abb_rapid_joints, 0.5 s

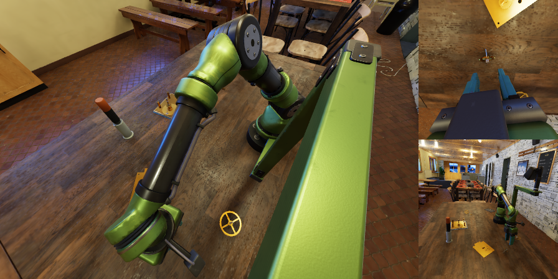R joints -53 45 40 81 -50 74 65, 99 497 93, -2 4 -100, 20 -98 -4, 44. Camera 19 441 534, 30 -46 -83, -84 -55 0
MoveAbsJ [-53.1,45.0,39.7,80.7,-49.6,73.6,64.9], vmax, fine, tool0;
g_MoveTo 44.4;

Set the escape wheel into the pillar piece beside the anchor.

MoveAbsJ [-53.4,50.1,39.2,81.4,-51.8,68.1,68.9], vmax, fine, tool0;
g_MoveTo 19.4;
